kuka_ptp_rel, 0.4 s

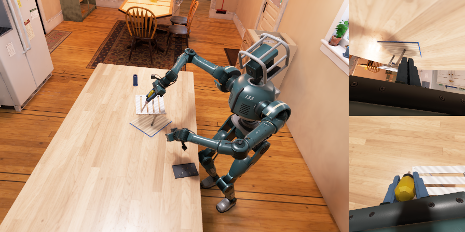R joints 115 62 -113 107 -116 67 -121, 566 -349 285, 63 -18 -76, -17 -98 9, 28. L joints 79 14 -93 70 -62 44 -52, 528 -107 147, 0 -75 -67, 100 0 -1, 2. Torso joints 383. Base. Camera 1072 780 1180, -41 -65 -64, -88 47 9

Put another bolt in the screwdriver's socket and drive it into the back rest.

R: PTP_REL {A1 0.52, A2 -4.69, A3 6.07, A4 -3.82, A5 24.71, A6 1.72, A7 9.73}
R: GRIP(14.5)
L: PTP_REL {A1 0.12, A2 -0.05, A3 0.01, A4 -0.02, A5 0.02, A6 0.08, A7 0.10}
L: GRIP(0.0)
SET_torso({t1 -1.2})
